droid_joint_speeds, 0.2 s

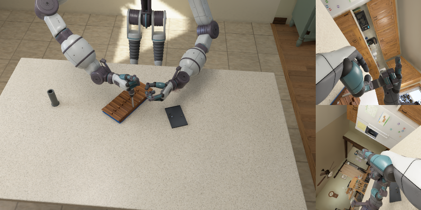R joints 86 36 -123 90 -119 -44 -75, 625 58 253, -34 94 8, 94 34 -1, 0, tips 85 117 98, 32 44 80, 7 43 72. L joints 16 28 -26 92 141 -23 -14, 654 64 181, 14 -98 16, -99 -13 6, 1, tips 24 -43 134, 27 -74 136, 9 -54 93. Torso joints 560. Base. Camera 1721 210 1376, -63 -4 -77, -8 100 1

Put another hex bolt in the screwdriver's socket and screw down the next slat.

[-0.04, -0.02, 0.01, -0.05, -0.01, -0.07, 0.02, 1.00, 0.000, 0.000, 0.000, 0.000, 0.000, 0.000, 0.000, 0.000, 0.000, 0.01, 0.00, 0.00, -0.01, 0.00, 0.00, 0.00, 0.99, 0.000, 0.000, 0.000, 0.000, 0.000, 0.000, 0.000, 0.000, 0.000, 0.000, 0.000, 0.000, 0.00]
